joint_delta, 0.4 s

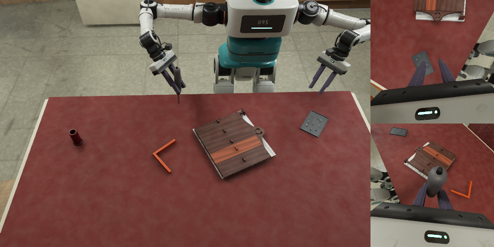R joints 82 100 -74 107 -57 70 131, 415 -397 224, 38 52 -77, 80 -60 -1, 31. L joints 66 73 -50 126 -85 86 -1, 405 245 194, 23 -30 -93, -80 -61 0, 42. Torso joints 307. Base. Camera 1405 -359 1235, -61 -1 -79, 0 100 -2

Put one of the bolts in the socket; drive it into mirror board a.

R500501501500500501500469 L504419477385518583194492 B500500500
